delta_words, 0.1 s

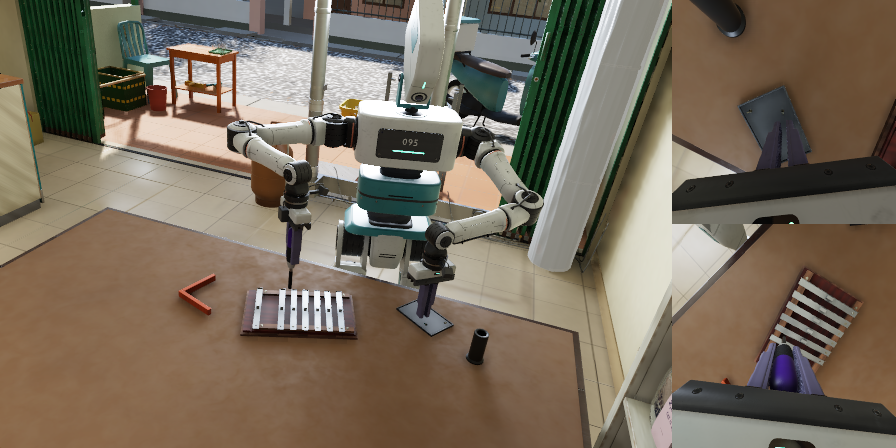R -54 781 1277, 0 100 0, 39 0 -92, 30. L 340 912 1233, 0 100 0, -93 0 -37, 10. Base. Camera 1703, 4 46 89, 100 -9 0

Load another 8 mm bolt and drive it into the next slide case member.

R right 1 up 15 near 3 close 10 L right 0 close 1 B500500500
